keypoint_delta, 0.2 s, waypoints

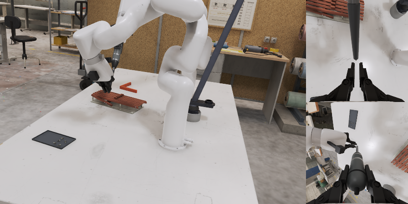R -145 234 1364, -7 77 -63, 8 64 77, 35. L -171 391 1198, 33 87 36, 91 -20 -36, 10. Camera 593, 4 35 94, 99 -10 0

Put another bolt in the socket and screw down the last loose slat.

R467477541507542545505510531 L495510500504499498496501502
